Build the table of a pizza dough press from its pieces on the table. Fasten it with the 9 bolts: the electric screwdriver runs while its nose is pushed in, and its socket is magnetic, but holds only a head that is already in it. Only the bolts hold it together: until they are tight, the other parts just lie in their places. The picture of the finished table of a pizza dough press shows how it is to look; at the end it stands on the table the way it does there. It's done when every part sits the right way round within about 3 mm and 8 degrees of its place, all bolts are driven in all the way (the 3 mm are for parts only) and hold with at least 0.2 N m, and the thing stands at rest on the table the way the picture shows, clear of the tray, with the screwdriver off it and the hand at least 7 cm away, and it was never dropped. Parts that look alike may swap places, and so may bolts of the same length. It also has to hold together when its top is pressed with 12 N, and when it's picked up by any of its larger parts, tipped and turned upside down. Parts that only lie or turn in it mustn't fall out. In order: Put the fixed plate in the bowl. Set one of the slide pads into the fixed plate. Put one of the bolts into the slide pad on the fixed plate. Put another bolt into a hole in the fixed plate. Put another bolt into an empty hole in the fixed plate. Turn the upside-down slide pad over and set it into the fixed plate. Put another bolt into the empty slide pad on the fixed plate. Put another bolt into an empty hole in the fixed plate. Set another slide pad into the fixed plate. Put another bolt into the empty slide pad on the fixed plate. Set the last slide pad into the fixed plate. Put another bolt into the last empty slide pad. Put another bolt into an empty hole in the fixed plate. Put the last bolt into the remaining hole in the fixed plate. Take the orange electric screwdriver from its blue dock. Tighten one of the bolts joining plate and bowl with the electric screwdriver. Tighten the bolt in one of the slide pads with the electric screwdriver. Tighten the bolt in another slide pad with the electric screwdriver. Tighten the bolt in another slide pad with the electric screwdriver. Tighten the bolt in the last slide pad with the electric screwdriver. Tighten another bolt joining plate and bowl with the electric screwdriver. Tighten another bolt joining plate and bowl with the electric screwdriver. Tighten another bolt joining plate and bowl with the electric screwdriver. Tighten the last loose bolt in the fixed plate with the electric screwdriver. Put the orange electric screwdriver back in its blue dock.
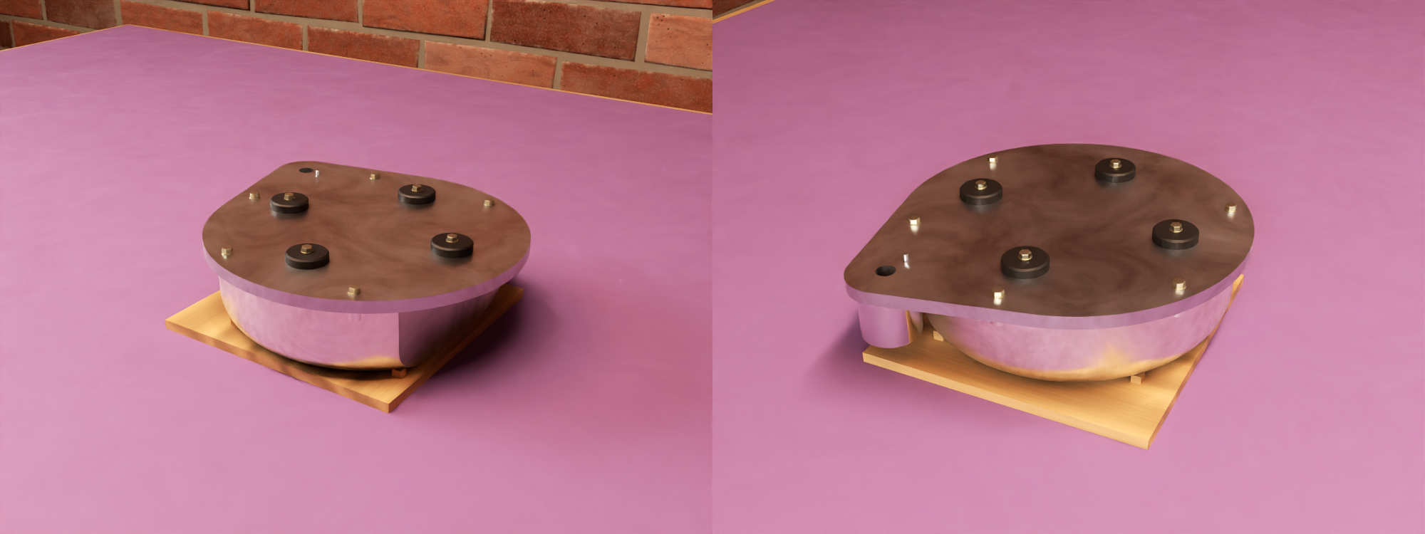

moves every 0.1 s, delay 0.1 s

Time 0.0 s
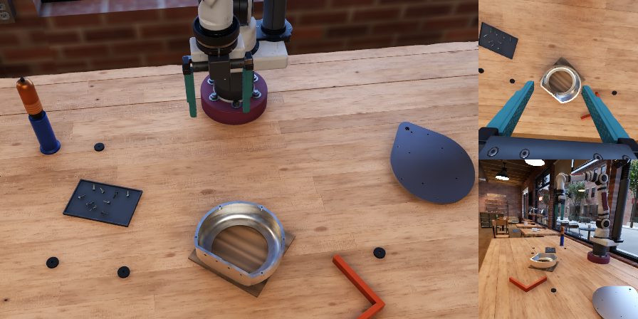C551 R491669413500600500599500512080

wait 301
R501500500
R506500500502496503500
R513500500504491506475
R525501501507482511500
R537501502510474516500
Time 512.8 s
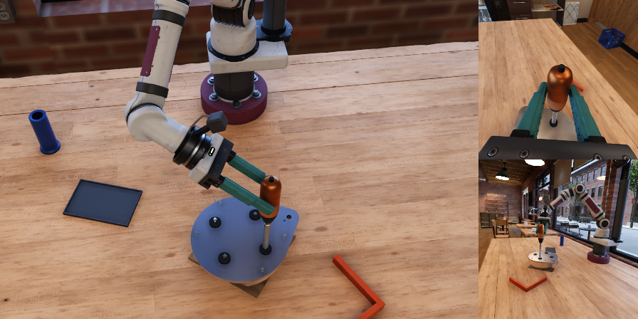C551 R515688379582550473470499405035

R501502500
hold
R501502499
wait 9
R501502500
R501503500
R501504500
R501504500
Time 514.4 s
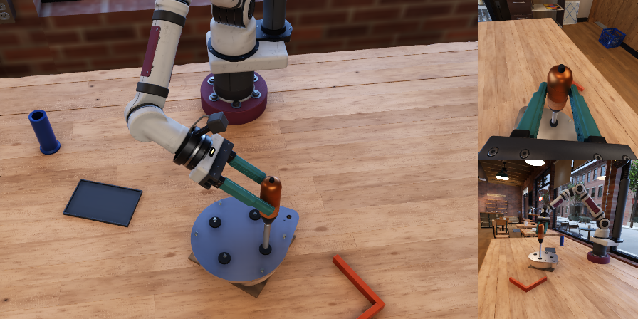C551 R515688378582550473470499405035

hold
hold
R501504500
hold
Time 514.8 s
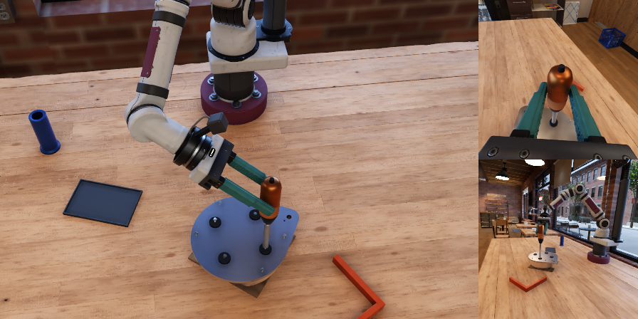C551 R515688378582550473469499405035

R501503500
hold
hold
hold
R501504500
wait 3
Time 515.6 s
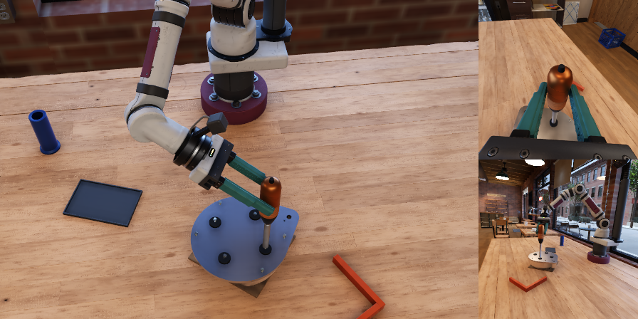C551 R515688378582550473469499405035

R501503500
hold
hold
R501504500
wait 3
R501503499
hold
R501504500
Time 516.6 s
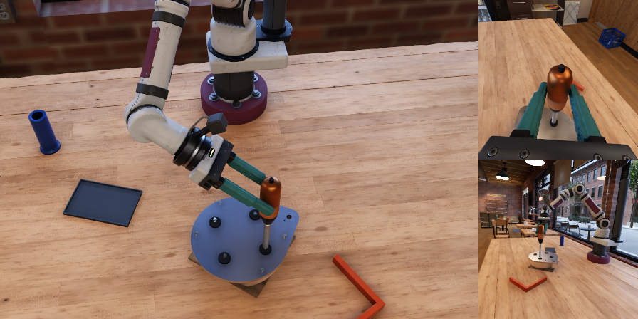C551 R515688378582550473470500405035

hold
hold
hold
hold
R501503500
hold
hold
R501504500
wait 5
R501503500
hold
R501504500
hold
hold
hold
R501503500
hold
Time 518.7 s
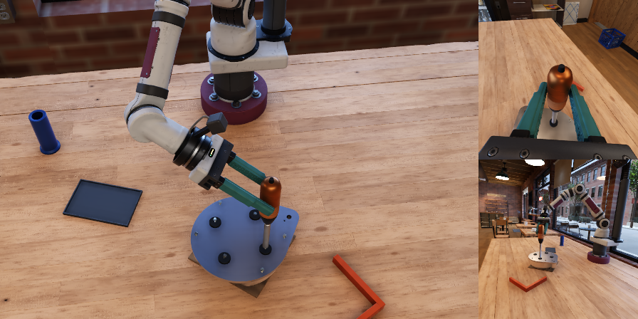C551 R515688379583550473470499405035

hold
hold
R501504499
hold
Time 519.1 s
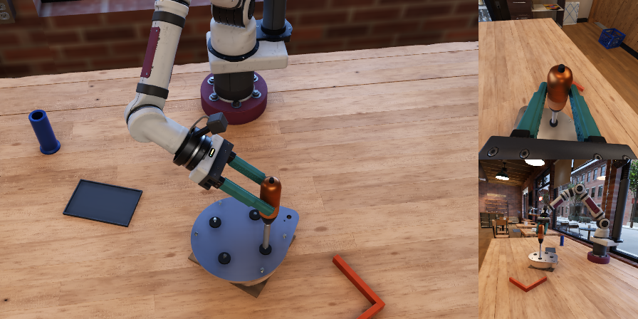C551 R515688378582550473470500405035

R501504500
hold
hold
hold
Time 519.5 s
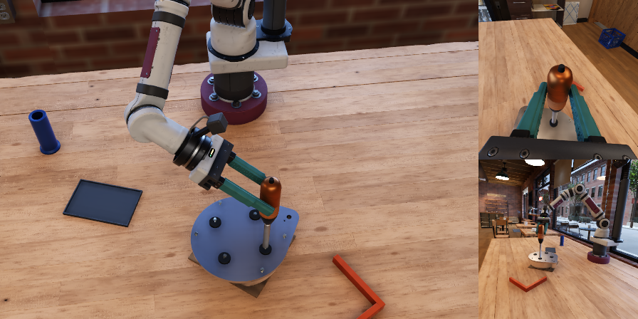C551 R515688378583550473469499405035

hold
R501503500
R501501500
R501498500
R502495500
R503493499
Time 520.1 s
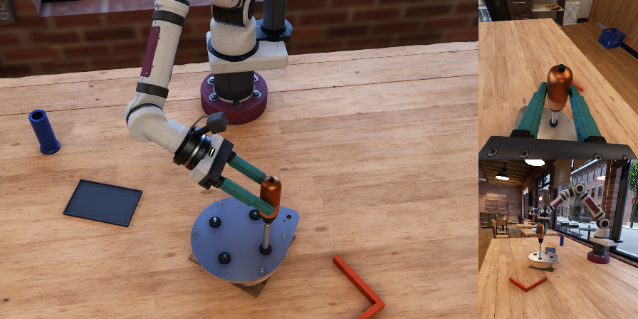C551 R515687378582550473470499405035

R505491498
R506492497
R506495497
R504497498
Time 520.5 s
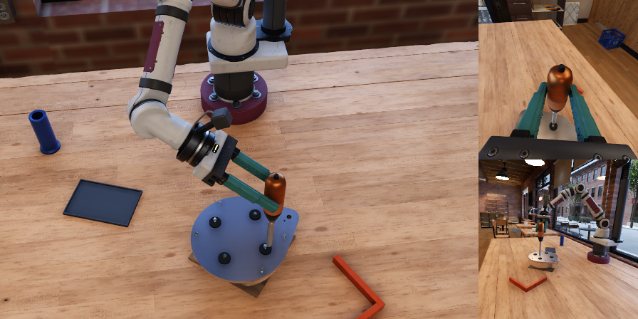C551 R517685378582550473470499405035

R502498499
hold
hold
hold
hold
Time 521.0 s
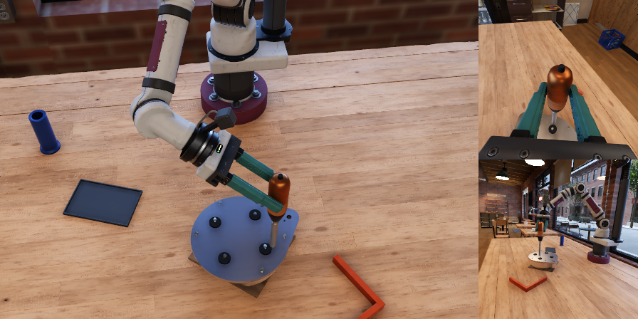C551 R518684377582550473470499405035

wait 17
R498500503
R495500506
R492500508
R491500509
R491501510
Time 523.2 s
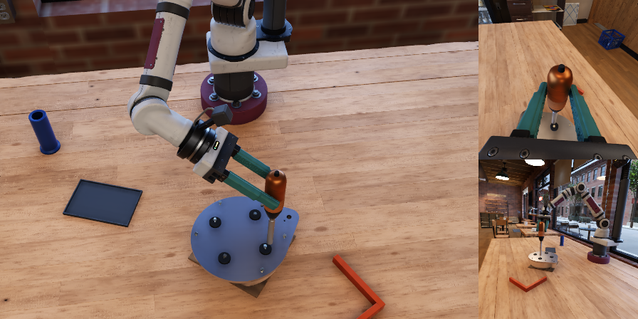C551 R516684380582550473469499405035

R492503510
R494506507
R498509503
R499510500
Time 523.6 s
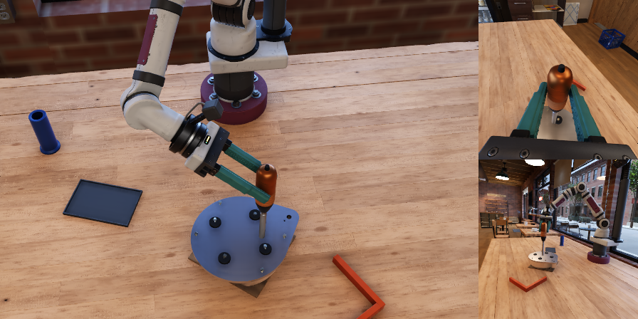C551 R513686383583550473470499405035

R500508500
R500505500
R500503500
hold
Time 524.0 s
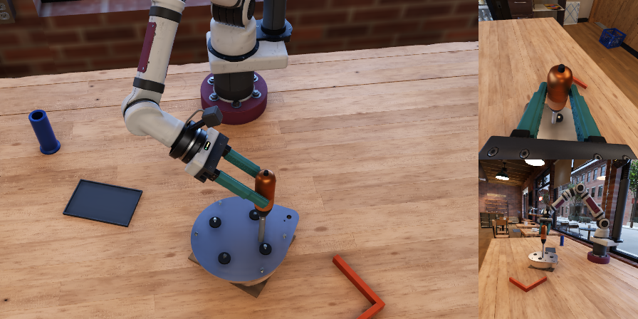C551 R513690383583550473470499405035

R500500499
hold
R501499499
R501499499
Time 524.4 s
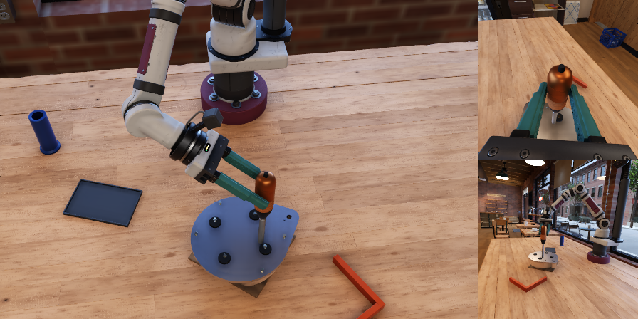C551 R513690383582550473470499405035

hold
R500500499
hold
hold
